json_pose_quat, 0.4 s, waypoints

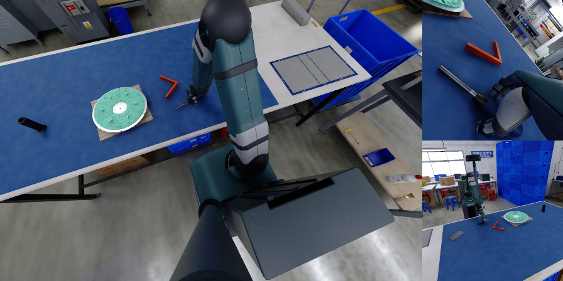R 541 81 19, 1 -5 -100, 98 20 0, 56, tips 15 11 125, 21 82 125, 4 82 126. Base. Camera -7 155 721, 34 -12 -93, -33 -95 0
{"arm": {"position": [0.541, 0.081, 0.019], "rotation": [0.018, 0.631, 0.775, -0.015], "gripper": 0.056, "thumb": [0.015, 0.011, 0.125], "index": [0.021, 0.082, 0.125], "middle": [0.004, 0.082, 0.126]}, "base": [0.000, 0.000, 0.000]}

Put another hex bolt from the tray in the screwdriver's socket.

{"arm": {"position": [0.541, 0.081, 0.032], "gripper": 0.060, "thumb": [0.015, 0.009, 0.125], "index": [0.021, 0.083, 0.125], "middle": [0.004, 0.085, 0.126]}}
